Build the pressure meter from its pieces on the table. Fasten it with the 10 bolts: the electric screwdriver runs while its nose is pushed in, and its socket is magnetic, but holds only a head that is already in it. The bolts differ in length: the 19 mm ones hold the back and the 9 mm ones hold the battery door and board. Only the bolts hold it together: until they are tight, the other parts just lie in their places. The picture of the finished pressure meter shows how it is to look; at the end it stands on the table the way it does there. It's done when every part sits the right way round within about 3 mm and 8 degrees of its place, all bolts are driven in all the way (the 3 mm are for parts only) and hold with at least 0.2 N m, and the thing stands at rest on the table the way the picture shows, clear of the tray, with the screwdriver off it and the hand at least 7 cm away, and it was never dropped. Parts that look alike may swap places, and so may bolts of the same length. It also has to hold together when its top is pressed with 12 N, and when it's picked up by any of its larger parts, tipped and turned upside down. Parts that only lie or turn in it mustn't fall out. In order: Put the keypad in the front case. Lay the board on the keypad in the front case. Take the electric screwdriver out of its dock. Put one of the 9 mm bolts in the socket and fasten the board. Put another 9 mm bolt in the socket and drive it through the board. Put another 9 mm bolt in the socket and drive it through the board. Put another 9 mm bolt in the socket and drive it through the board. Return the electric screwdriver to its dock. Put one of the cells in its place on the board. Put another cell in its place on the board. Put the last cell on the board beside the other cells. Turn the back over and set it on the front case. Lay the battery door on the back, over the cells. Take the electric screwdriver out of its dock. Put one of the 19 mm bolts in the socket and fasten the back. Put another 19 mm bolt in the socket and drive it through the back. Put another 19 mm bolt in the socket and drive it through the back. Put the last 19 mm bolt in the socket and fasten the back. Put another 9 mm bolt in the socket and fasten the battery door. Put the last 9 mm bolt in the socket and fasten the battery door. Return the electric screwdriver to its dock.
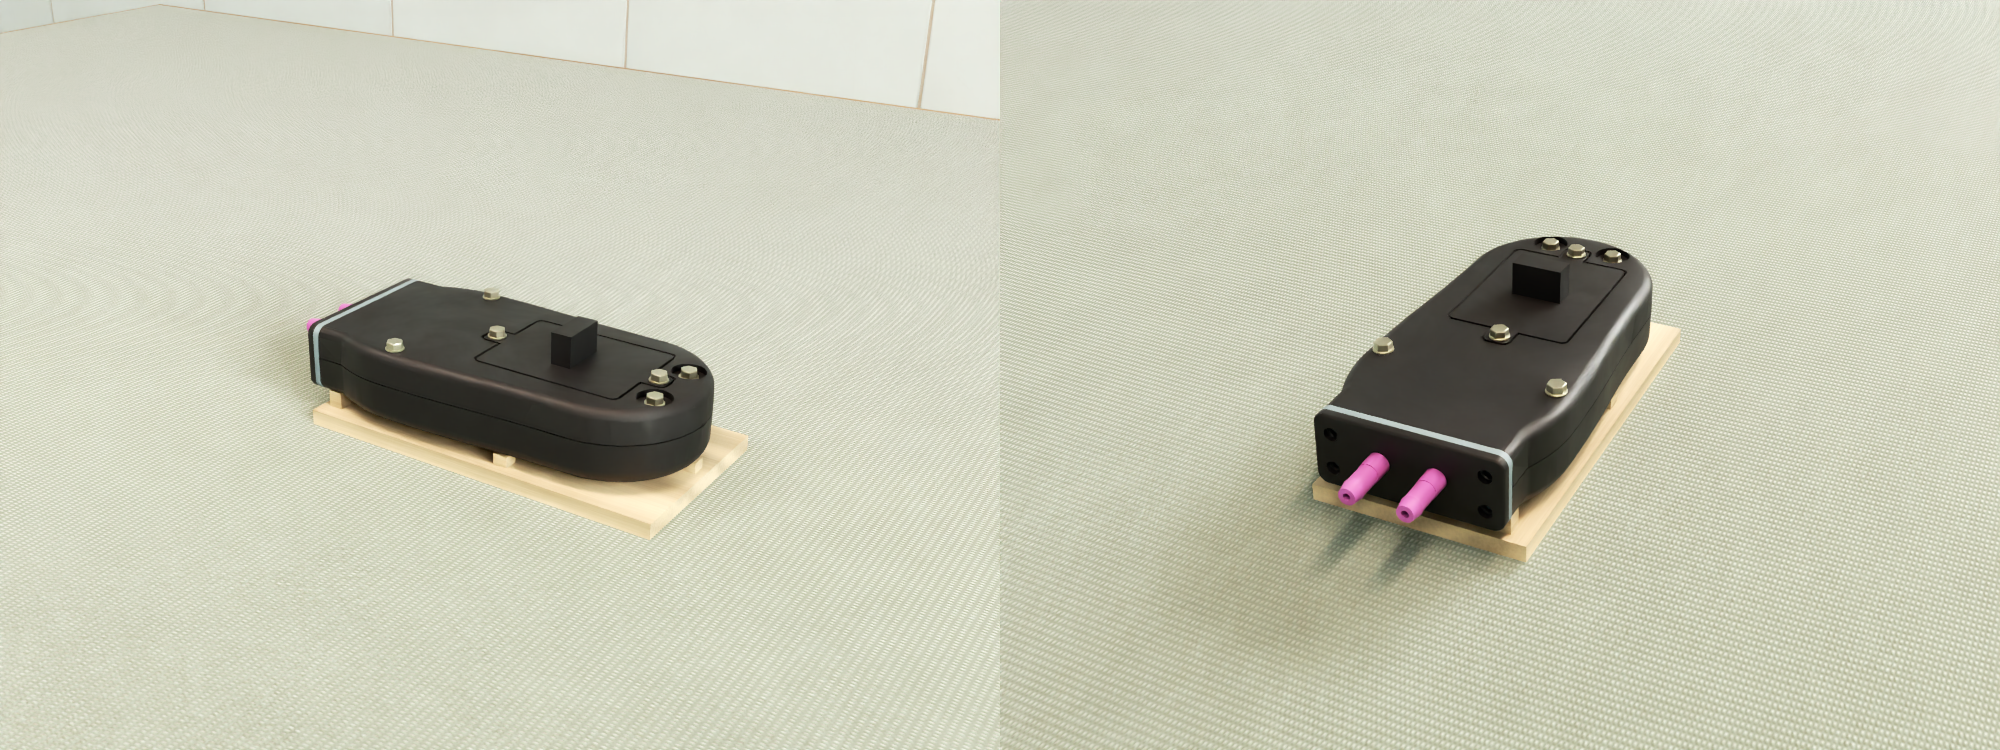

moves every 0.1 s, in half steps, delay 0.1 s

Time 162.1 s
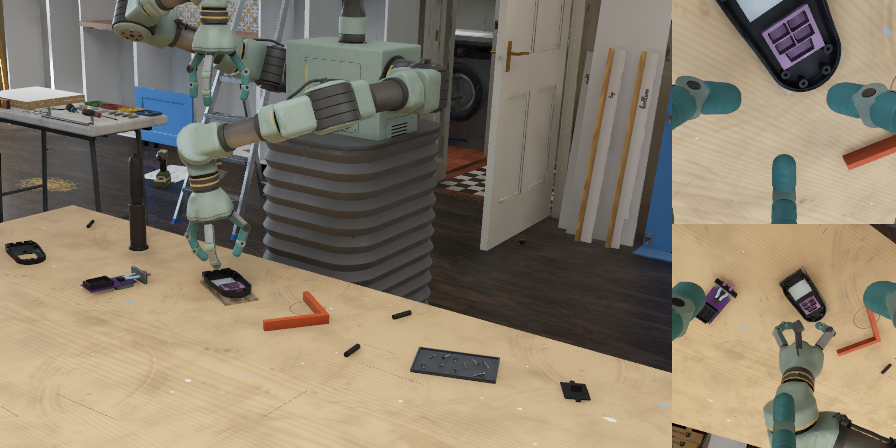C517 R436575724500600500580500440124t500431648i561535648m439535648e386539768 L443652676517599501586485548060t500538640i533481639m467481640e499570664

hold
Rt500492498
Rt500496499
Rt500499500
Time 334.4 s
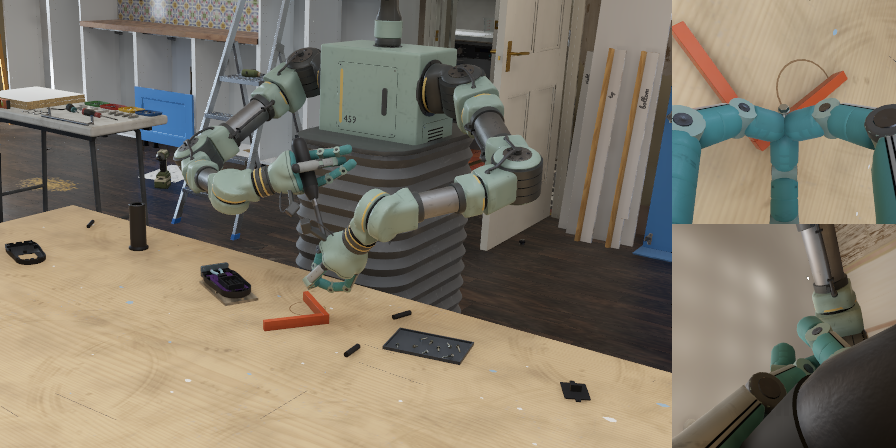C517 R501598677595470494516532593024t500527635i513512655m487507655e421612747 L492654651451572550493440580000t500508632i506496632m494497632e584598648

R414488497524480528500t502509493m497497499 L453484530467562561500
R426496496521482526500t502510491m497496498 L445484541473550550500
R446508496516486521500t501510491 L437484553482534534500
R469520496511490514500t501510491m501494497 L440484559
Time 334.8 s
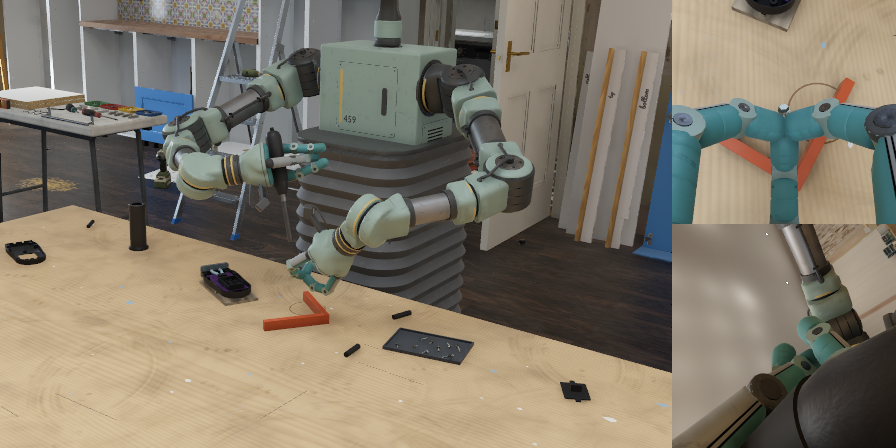C517 R487598676599485502501520598023t500526636i513512655m487507654e417600745 L483652656447564555537459583000t500508632i506496632m494497632e579601649

R489530498t502509492m496497499 L450486555
R500528500t502509492m494499500 L465488541498502502500
Rt502509493i501497500m492500501
Rt502509493m497498501
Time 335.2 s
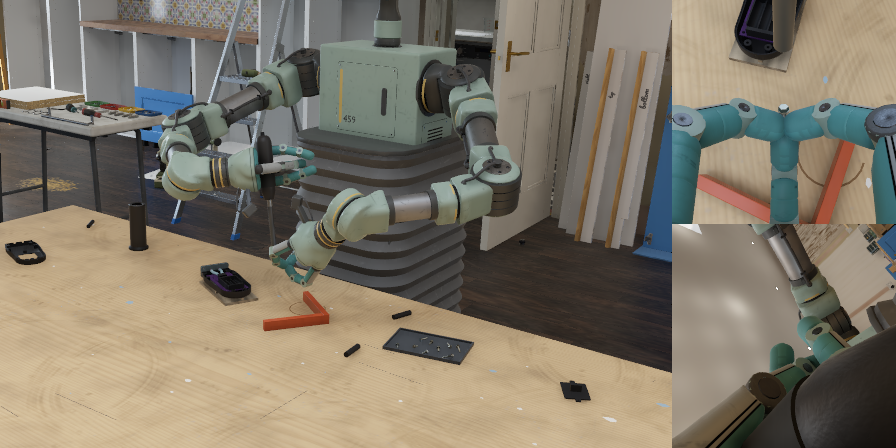C517 R486602676599487504498517598025t500527635i513512655m485507653e418601743 L477650663447564556541461583000t500508632i506496632m494497632e575603649

Rt502509492 L497496507
Rt501509491
Rt501509491m501497500
Rt502509492
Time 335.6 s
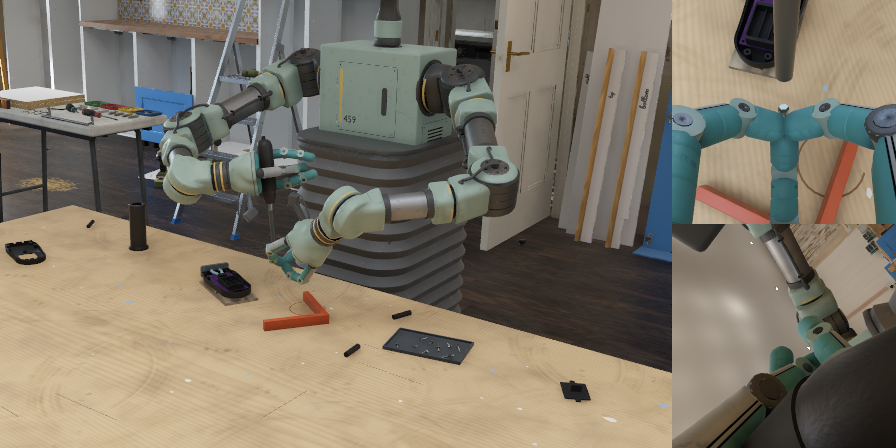C517 R486603676599487504498517598027t500528634i513512655m484508655e418601743 L476650663447564556541462583000t500508632i506496632m494497632e575603649

Rt502508493m501497500
Rt502508494
Rt502508493i500496500m499498500
Rt502508493m500497500
Rt502509492i499496500m500497500
Rt502508493
Rt502508493i500496500m502496499
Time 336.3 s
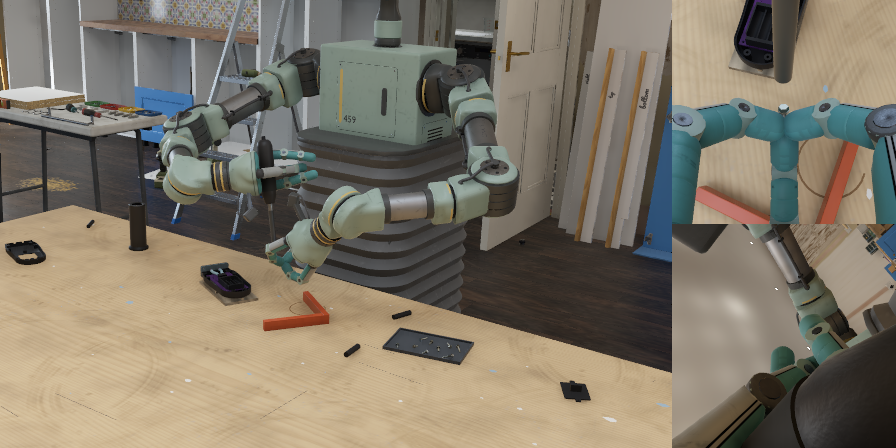C517 R486603676599487504498517598029t500527635i515514656m483509656e418601743 L476650664447564556541462583000t500508632i506496632m494497632e575603649

Rt502508493i500496500
Rt502508493i498496499m503495499
Rt502508493i497495499m503495499
Rt502509493i496495499
Rt502509493i496494499
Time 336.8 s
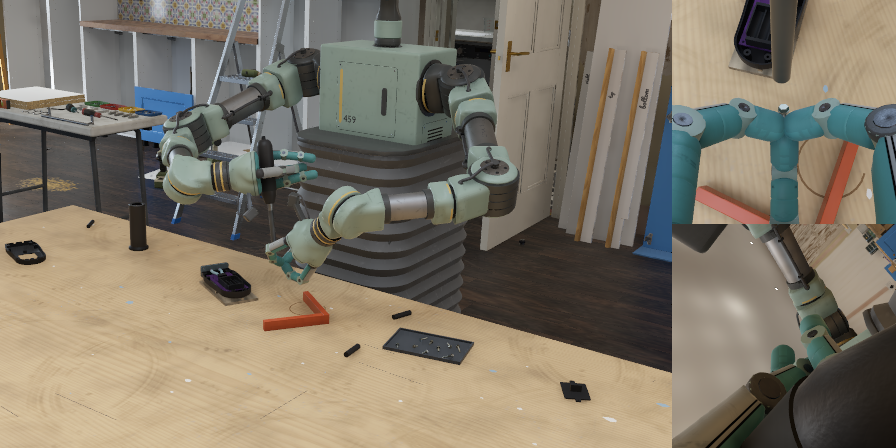C517 R486603676599487504498517598025t500524637i514514656m485508655e418601743 L476650663447564556541462583000t500508632i506496632m494497632e575603649

Rt502509492i499495499
Rt502511490
Rt502510491i499495499
Rt502510492
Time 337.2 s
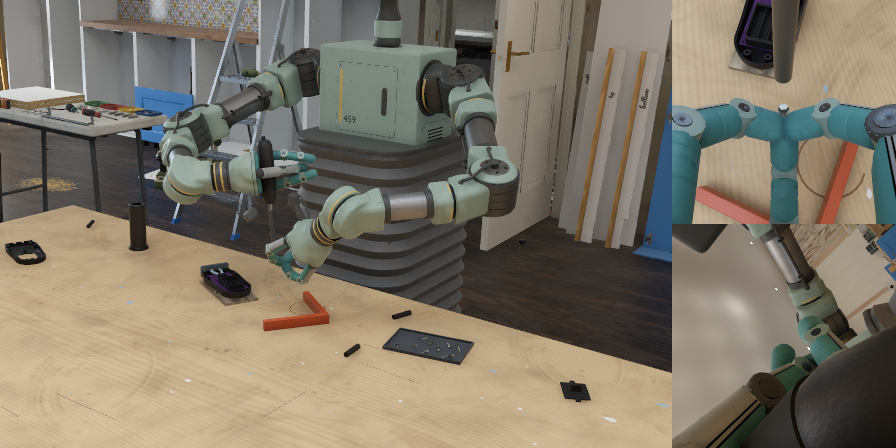C517 R486603676599487504498517598023t500525637i511512655m485508655e418601743 L476650663447564556541462583000t500508632i506496632m494497632e575603649

Rt502509492i499496499
Rt502510492
Rt502510491
Rt502509492m501495500
Rt502510491i500496499
Rt502509492
Rt502509492m501495499
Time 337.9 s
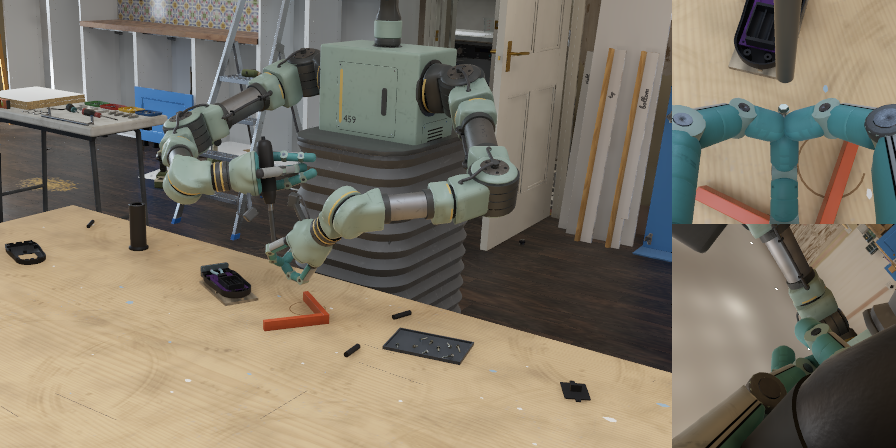C517 R486603676599487504498517598023t500525637i510510654m483510656e418601743 L476650663447564556541462583000t500508632i506496632m494497632e575603649

Rt502509493i499496499m503494499
Rt502508493
Rt502510492i500496500m504493498
Rt502510491
Rt502510491
Rt502510491i501497500
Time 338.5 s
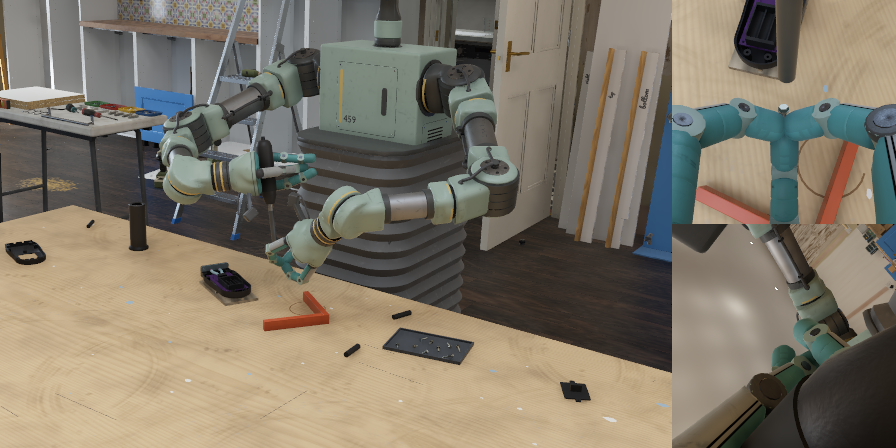C517 R486603676599487504498517598023t500526636i510511654m485509656e418601743 L476650663447564556541462583000t500508632i506496632m494497632e575603649

Rt502509492m503493498
Rt502509492i501497501m501494499
Rt502509492i501497501
Rt502509492i503498501
Rt502508493m500494498
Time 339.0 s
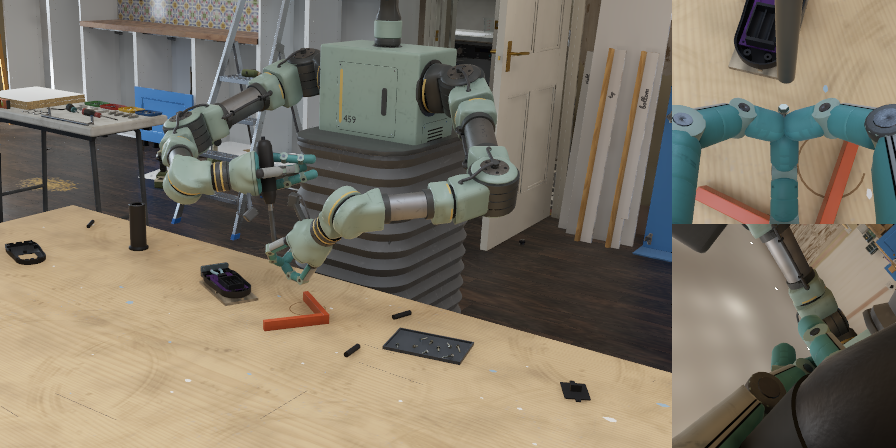C517 R486603676599487504498517598027t500527634i515514656m485508656e418601743 L476650663447564556541462583000t500508632i506496632m494497632e575603649

Rt502508493i499496499m500494498
Rt502509493i499496499m499494498
Rt502509493m499494498
Rt502509492m499495498
Rt502510491m498495498
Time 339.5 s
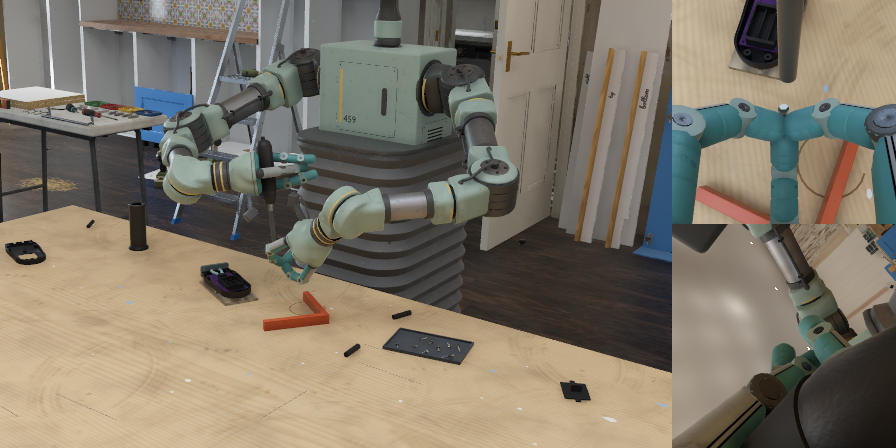C517 R486603676599487504498517598024t500525636i514513656m486508655e418601743 L476650663447564556541462583000t500508632i506496632m494497632e575603649

Rt502510491m496496498
Rt502509492i500496500m496497498
Rt502509492m494499500
Rt502509493i499496500m497498500
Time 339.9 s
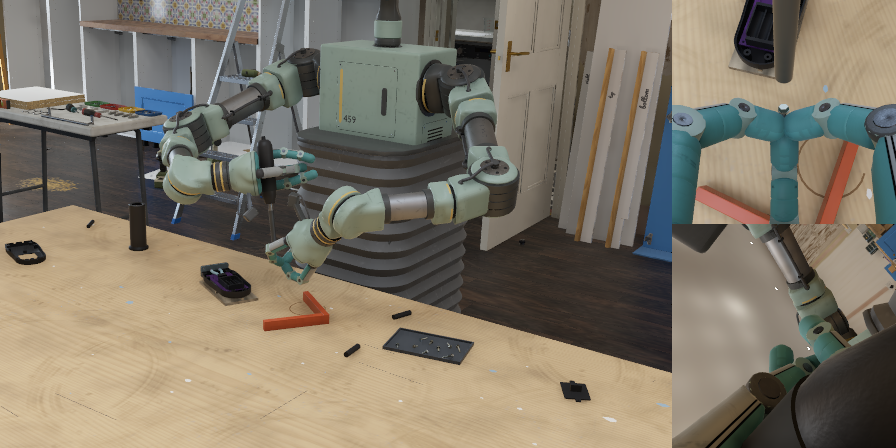C517 R486603676599487504498517598026t500527634i514513656m484507653e418601743 L476650663447564556541462583000t500508632i506496632m494497632e575603649

Rt502509493
Rt502509492
Rt502510491i497494499m499497500
Rt502509491i496494498m500497501
Rt502509492i495493498
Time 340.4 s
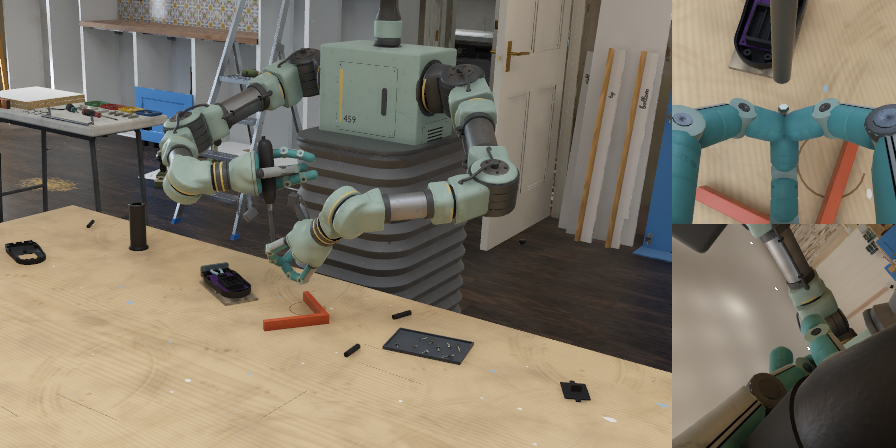C517 R486603676599487504498517598027t500527635i513513656m483508654e418601743 L476650663447564556541462583000t500508632i506496632m494497632e575603649

Rt502509492i498495498m501497500
Rt502508493i501496499
Rt502508493i502497500m502497500
Rt502508493m499499501
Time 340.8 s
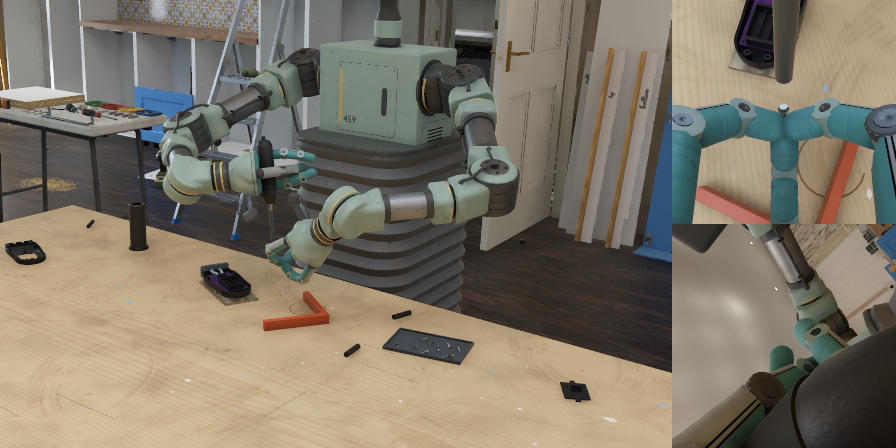C517 R486603676599487504498517598027t500527634i512512655m482510656e418601743 L476650663447564556541462583000t500508632i506496632m494497632e575603649

Rt502508493m500498500
Rt502508493m503496499
Rt502508493
Rt502508493
Rt502508493i500497500m503495499
Rt502508493
Rt502508493
Rt502509493i500497500
Rt502509493
Rt502509492
Rt502510491m502495499
Rt502509491
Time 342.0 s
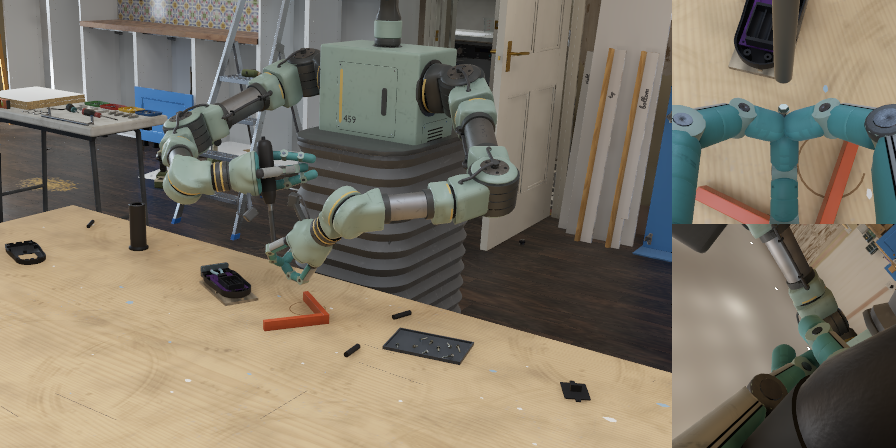C517 R486603676599487504498517598026t500527635i514513656m485509655e418601743 L476650663447564556541462583000t500508632i506496632m494497632e575603649

Rt502509492
Rt502509492
Rt502508493i499496499m502495499
Rt502508493
Rt502508493i499497499m501494499
Rt502508493
Rt502508493i499497500
Rt502508493i500497500
Rt502508493i499497500
Rt502509493i500497500m501496500
R500496502t502509493
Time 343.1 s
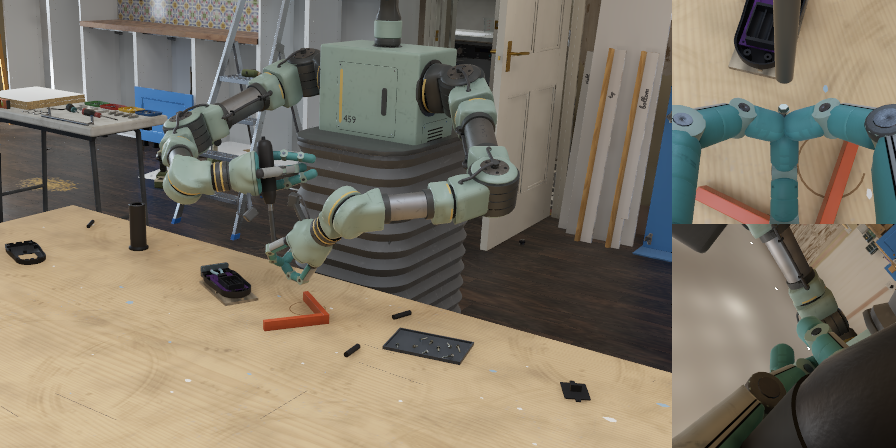C517 R486603676599487504498517598025t500527635i512513655m484508656e418601743 L476650663447564556541462583000t500508632i506496632m494497632e575603649

R502498498500502500500t502509492
R501498494499504496500t502510491m505494498
R500500490499504494500t502510491m506492498
R500500490498504492500t502510492
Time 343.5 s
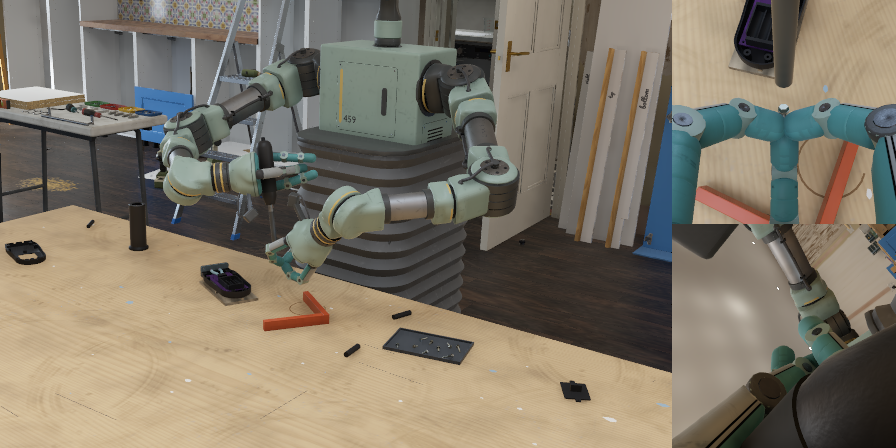C517 R486603674599486503500517598026t500526635i513513656m484509656e419602743 L476650663447564556541462583000t500508632i506496632m494497632e575603649

R502500489498504492500t502509492m503494498
R502500491499504494500t502510491m506493497 L500496502
R501500496499504496500t502510491m504493498
Rt502509492i499495499m500496499
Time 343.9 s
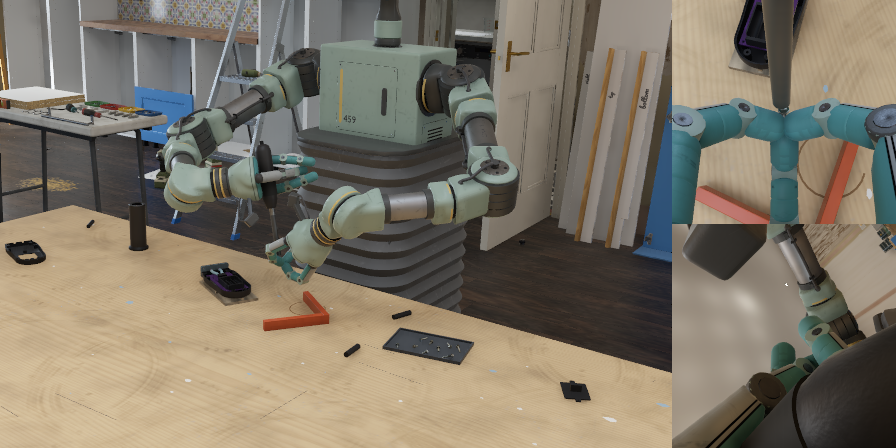C517 R486604672598482501502518598024t500527635i513513656m488507655e421604742 L476650663447564556541462583000t500508632i506496632m494497632e575603649

R500500502t502509493
Rt502509493m499496500
R501500504t502509492
R501500504t502510491m499496500
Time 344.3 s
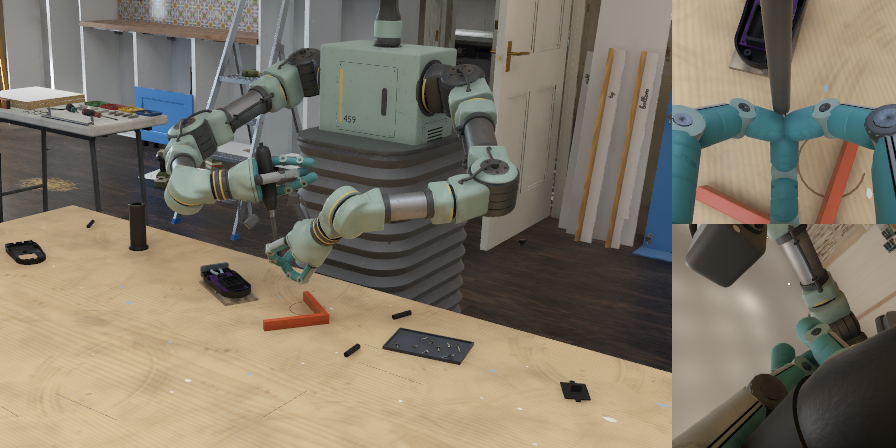C517 R486604672598481500503518598023t500524638i512512655m485508656e421604742 L476650663447564556541462583000t500508632i506496632m494497632e575603649

Rt502510491
R499500504t502510491 L501496504
Rt502509492i501497500
Rt502509493
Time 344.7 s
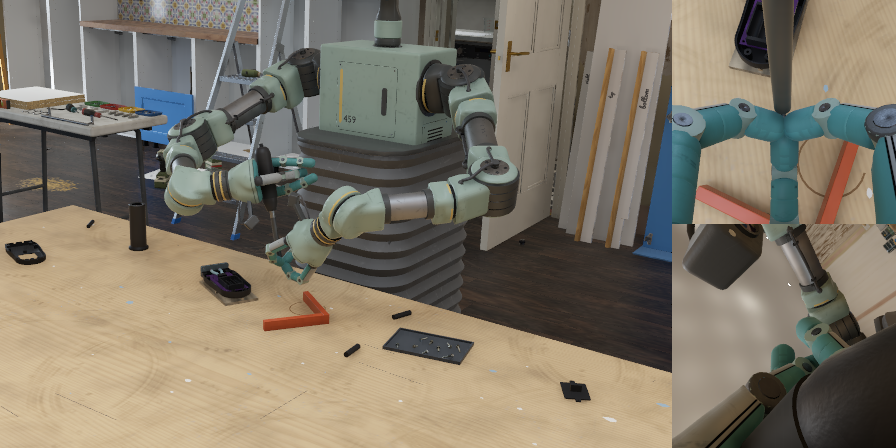C517 R486605672598481500503518598025t500527635i512512655m485508656e421605742 L476650663447564556541462583000t500508632i506496632m494497632e575603649

R499498506t502508493
R498500509498500498500t502509492i501497500m501495499
R487500517490500492500t502510491
R477500527482500483500t502509492e504520509
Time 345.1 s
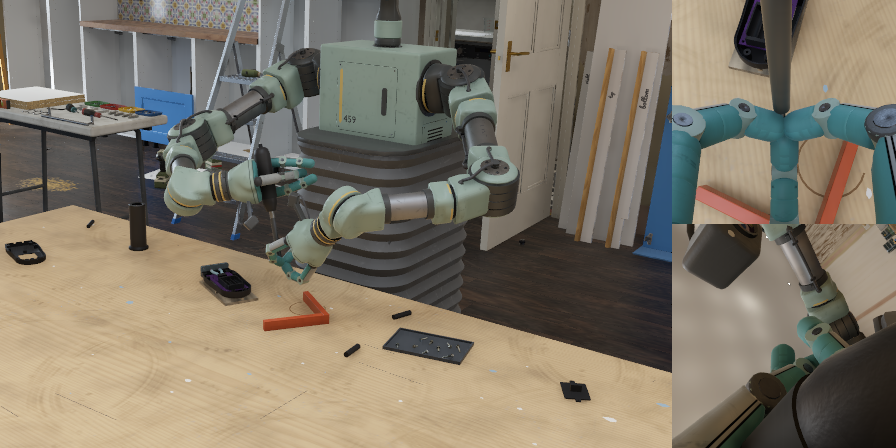C517 R486605673598480501503519598025t500527635i512512655m485508655e421605742 L476650663447564556541462583000t500508632i506496632m494497632e575603649

R468502535477500478500t502508493
R465502539475500474500t502508493
R467504537475500474500t502508493 Li497503498
R468506535477500474500t502508493i501497500
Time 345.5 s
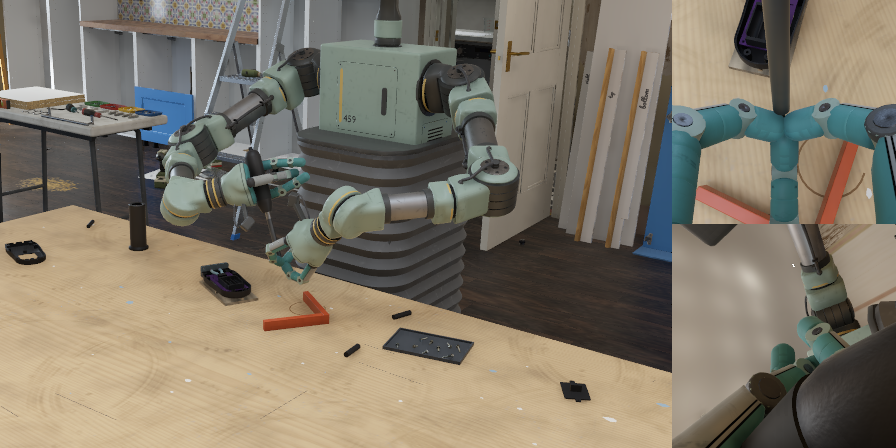C517 R480606678595468504507530595025t500527635i512512655m485508655e421610745 L476650663447564556541462583000t500508632i506496632m494497632e575603649

R472508532479500476500t502508493m500496499
R477508529482500481500t502508493
R487502519490500490500t502508493m499496499
R498492509498498500500t502508493i501496500m500496499
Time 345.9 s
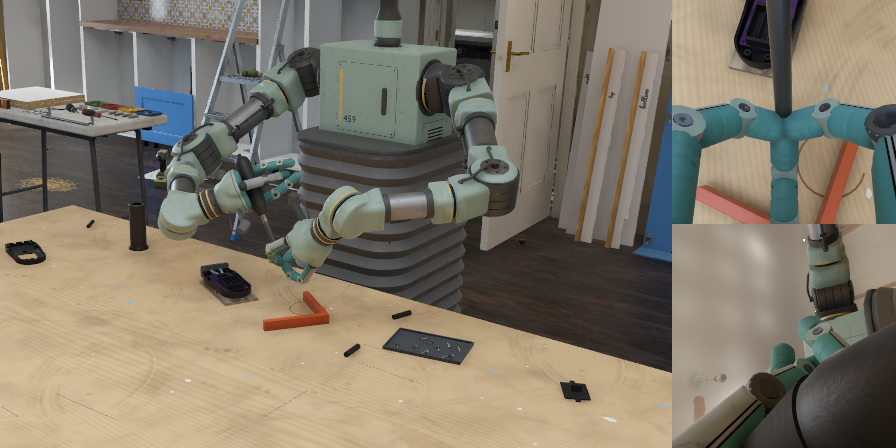C517 R476607682590458507511538592025t500527635i513513655m486507655e423615747 L476650663447564556541462583000t500508632i506496632m493497632e575603649

R504484501504498507500t502508493m501495499
R506478499508498511500t502508493
R506474499508500511500t502508493m501495499
R504474499508500511500t502508493
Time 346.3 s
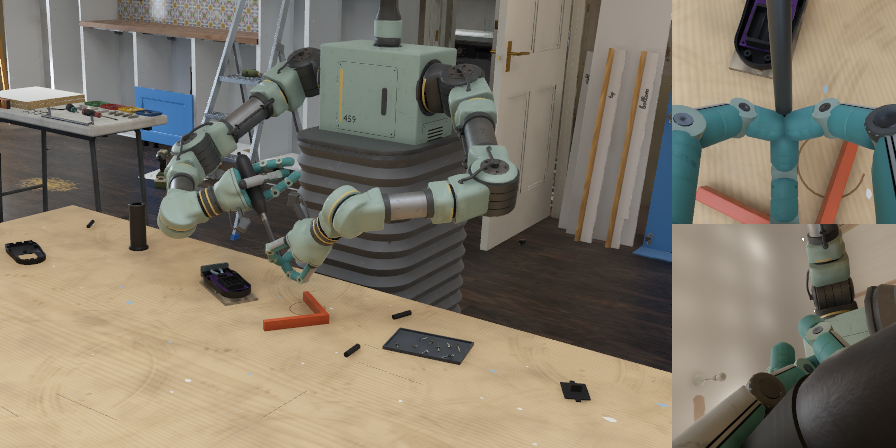C517 R477605681592460507509536593024t500527635i514513656m487507654e422613747 L476650663447564556541462583000t500508632i506496632m494497632e575603649

R502480502t502508493i499496500m500496500 Li495503496m504502497
Rt502508493 Lt500496498m505503497
R501496504498500500500t502508493 Lt500495497i494504495m506503496
R503498504498500500500t502508493i500496500m498497500 Li493504495
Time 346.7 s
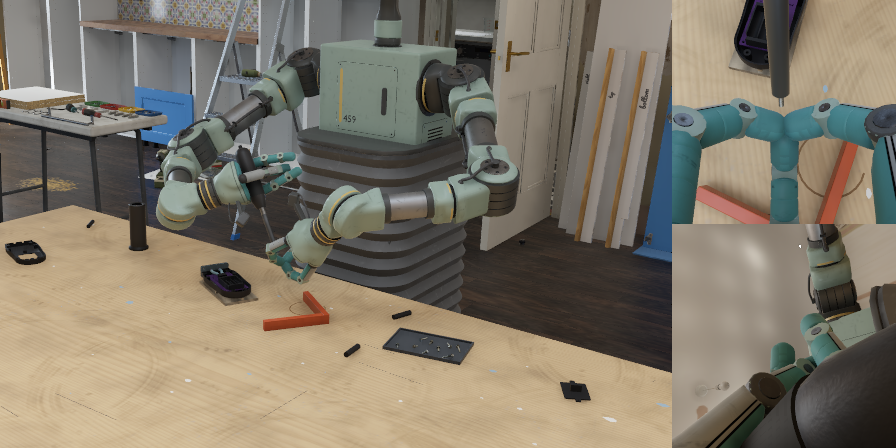C517 R477603681593463506508534594026t500527635i515514656m486507655e420611747 L476650663447564556541462583000t500508632i506496632m494497632e575603649

Rt502508493i498495499m497497501 Lt500495496i493505494m507504495
Rt502509493i497495499 Lt500494496i492505494
R501496504t502509493
Rt502510491i497494499
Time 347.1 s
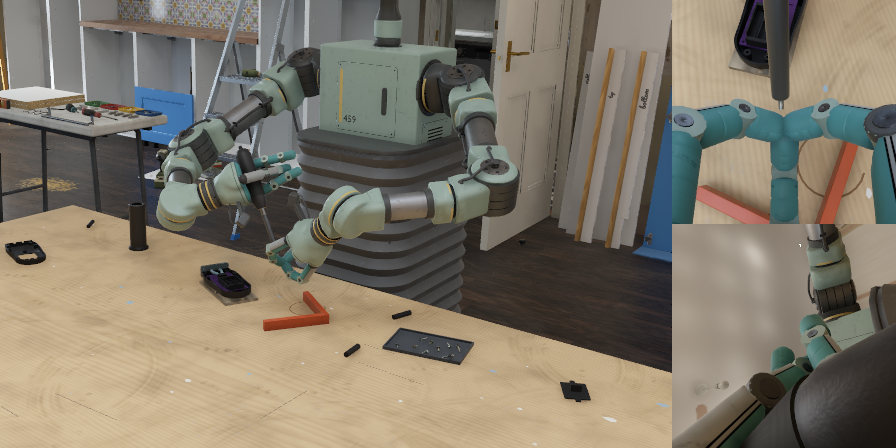C517 R477604681592462506508535594027t500523639i514514656m481510657e421612747 L476650663447564556541462583000t500508632i506496632m494497632e575603649

Rt502510490i499495499
Rt502510491i498494498m503494499
Rt502510492i499495499
Rt502509493i499495498m504494498
Rt502509492i501496499m505493498
